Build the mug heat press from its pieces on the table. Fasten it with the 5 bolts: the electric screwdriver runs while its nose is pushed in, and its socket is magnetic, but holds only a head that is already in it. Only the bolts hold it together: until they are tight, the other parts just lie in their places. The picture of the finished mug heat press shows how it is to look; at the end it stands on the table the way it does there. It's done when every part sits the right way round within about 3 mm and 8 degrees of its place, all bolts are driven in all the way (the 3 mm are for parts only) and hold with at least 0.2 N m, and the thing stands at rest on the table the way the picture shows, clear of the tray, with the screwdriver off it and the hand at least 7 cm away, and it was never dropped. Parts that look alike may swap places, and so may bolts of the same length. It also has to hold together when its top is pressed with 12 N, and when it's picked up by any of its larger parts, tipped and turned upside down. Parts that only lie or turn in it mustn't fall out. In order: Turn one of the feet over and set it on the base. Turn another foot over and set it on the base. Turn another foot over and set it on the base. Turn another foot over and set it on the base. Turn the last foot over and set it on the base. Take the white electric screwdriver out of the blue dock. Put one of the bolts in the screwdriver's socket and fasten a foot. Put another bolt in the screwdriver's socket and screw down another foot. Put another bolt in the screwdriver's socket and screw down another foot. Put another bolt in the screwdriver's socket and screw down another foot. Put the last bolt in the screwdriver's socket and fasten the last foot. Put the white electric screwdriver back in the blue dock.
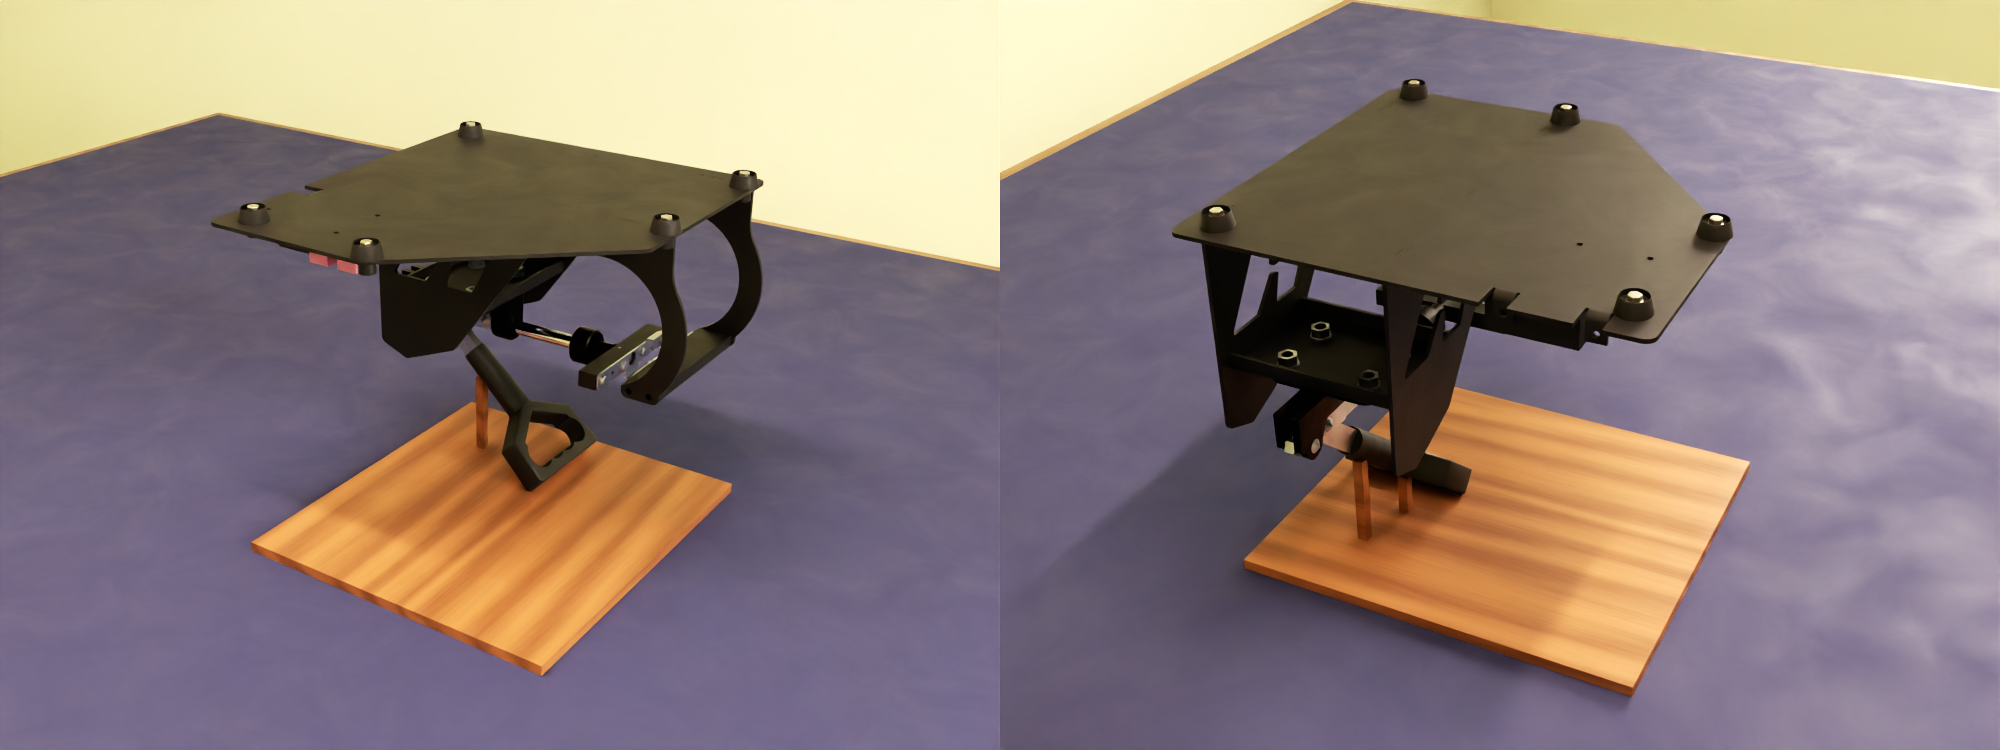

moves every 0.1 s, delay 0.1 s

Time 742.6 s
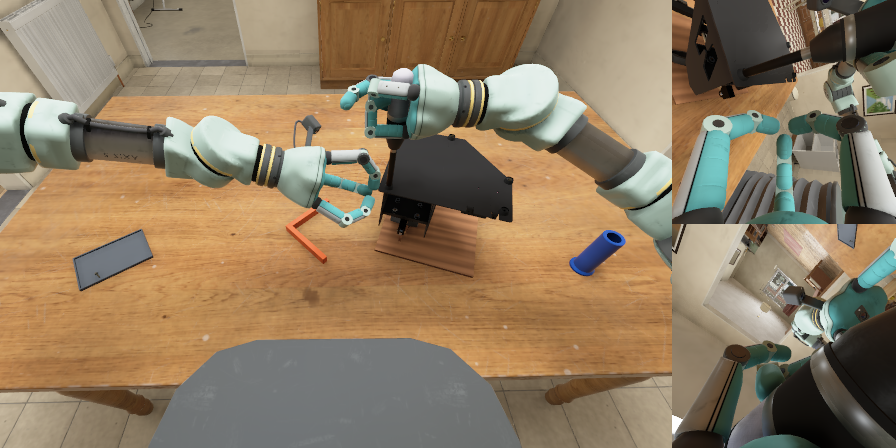C551 R502558350400504508493517402002t500500636i496497582m514484579e611575301 L514588337594534501533407515012t500514633i512493633m487493633e397544312

Ri513521439m466518439
Ri514521441m463518441
Ri513521439m466518439
Ri514521441m465518442
Ri513521439m465519441
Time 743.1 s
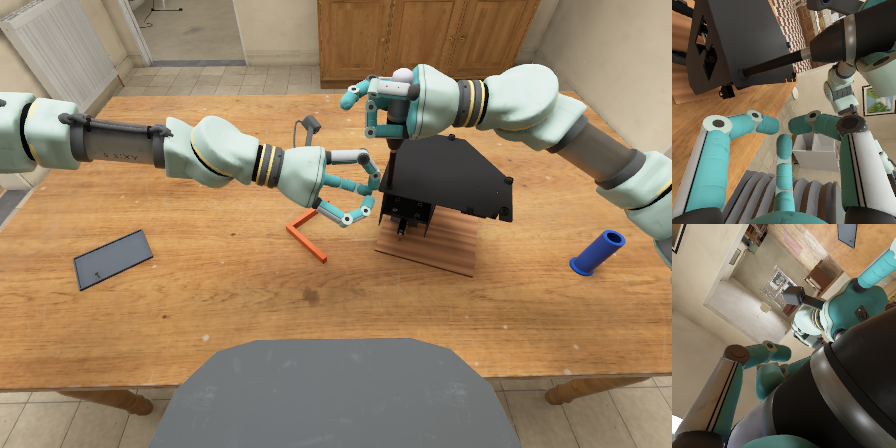C551 R502558350400504508493517402002t500500636i496497582m514484580e611575301 L514588337594534501533407515012t500514633i512493633m487493633e397544312

Ri514521441m465518442
Ri513521439m464518441
Ri514521441m465518442
Ri513521439m466518439
Ri514521441m464518442
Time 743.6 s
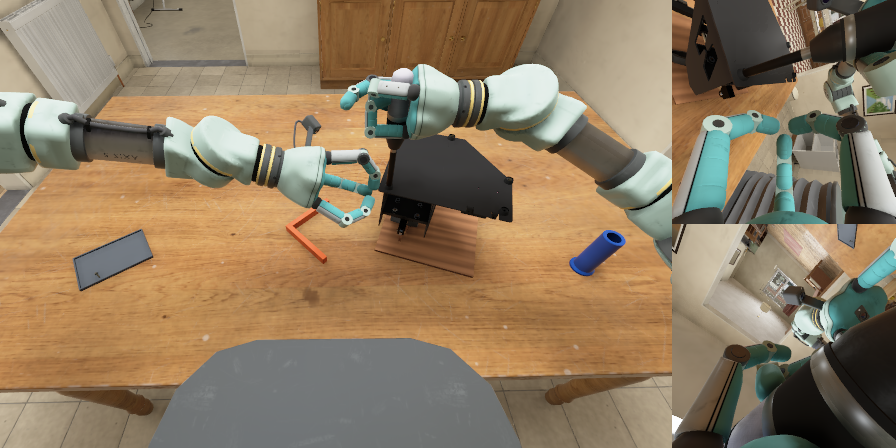C551 R502558350400504508493517402002t500500636i496497582m514484579e611575301 L514588337594534501533407515012t500514633i512493633m487493633e397544312

Ri513521439m466518439
Ri514521441m465518442
Ri513521439m465519442
Ri514521441m465518442
Ri513521439m466518439
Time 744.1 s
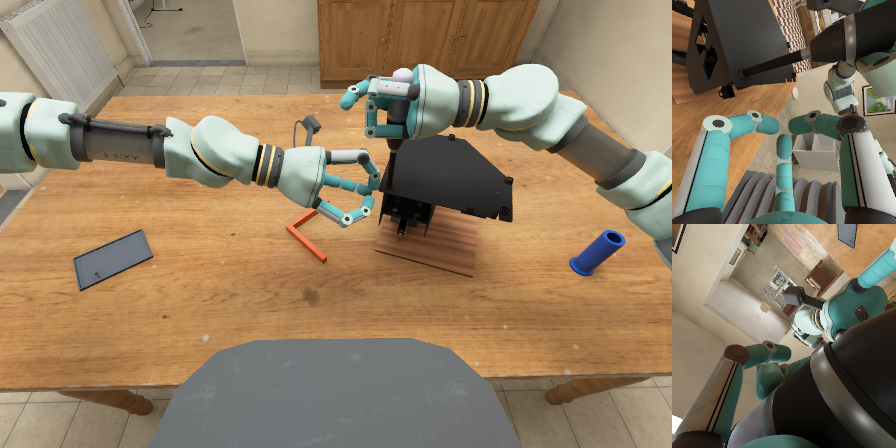C551 R502558350400504508493517402002t500500636i496497582m514484580e611575301 L514588337594534501533407515012t500514633i512493633m487493633e397544312

Ri514521441m463518441
Ri513521439m466518439
Ri514521441m465518442
Ri513521439m465519441
Ri514521441m465518442
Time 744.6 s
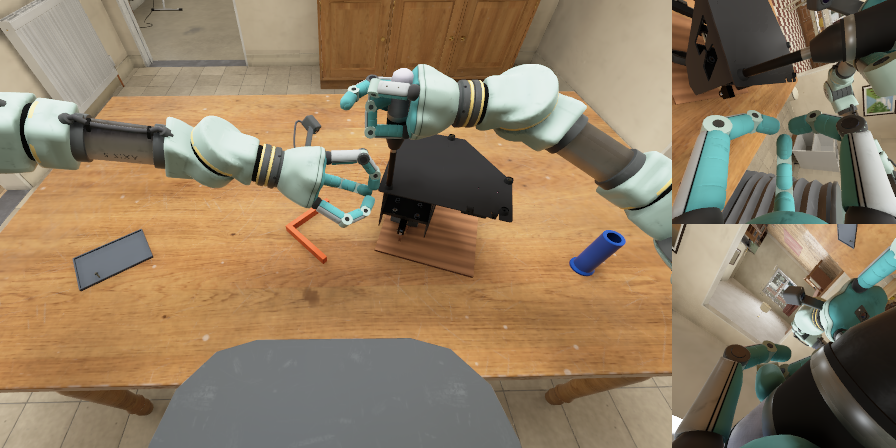C551 R502558350400504508493517402002t500500636i496497582m514484579e611575301 L514588337594534501533407515012t500514633i512493633m487493633e397544312

Ri513521439m464518441
Ri514521441m465518442
Ri513521439m466518439
Ri514521441m464518442
Ri513521439m466518439
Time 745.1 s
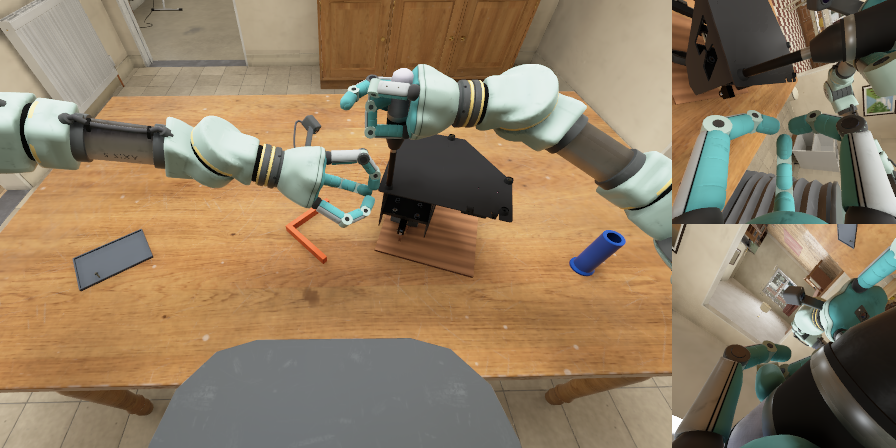C551 R502558350400504508493517402002t500500636i496497582m514484580e611575301 L514588337594534501533407515012t500514633i512493633m487493633e397544312

Ri514521441m465518442
Ri513521439m465519442
Ri514521441m465518442
Ri513521439m466518439
Ri514521441m463518441
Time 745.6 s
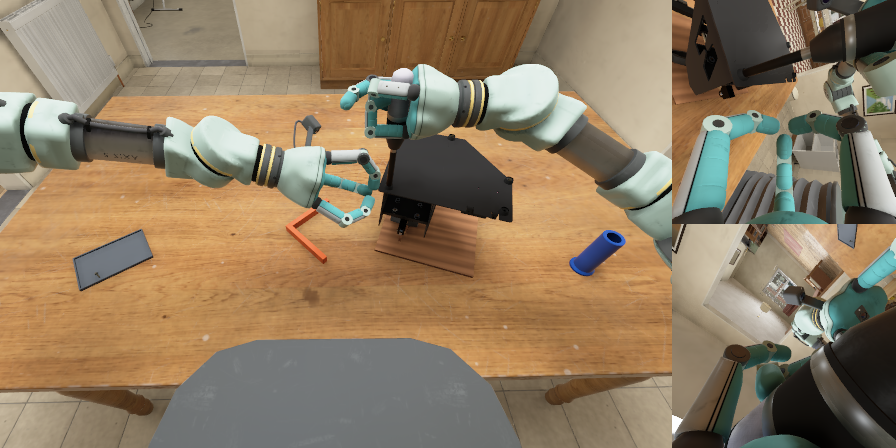C551 R502558350400504508493517402002t500500636i496497582m514484579e611575301 L514588337594534501533407515012t500514633i512493633m487493633e397544312

Ri513521439m466518439
Ri514521441m465518442
Ri513521439m465519441
Ri514521441m465518442
Ri513521439m464518441
